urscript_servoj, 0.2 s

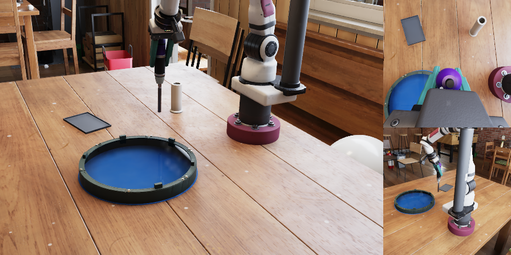R joints -7 5 115 -51 81 94, 300 -70 253, -5 -45 -89, -99 13 -1, 30. Camera 787 1018 585, -44 -80 -41, -88 47 3
servoj([-0.1187, 0.0943, 2.0047, -0.8882, 1.4223, 1.6324])
rq_move(159)

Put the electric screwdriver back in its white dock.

servoj([0.0304, 0.0496, 2.0280, -0.9051, 1.4398, 1.5853])
rq_move(255)
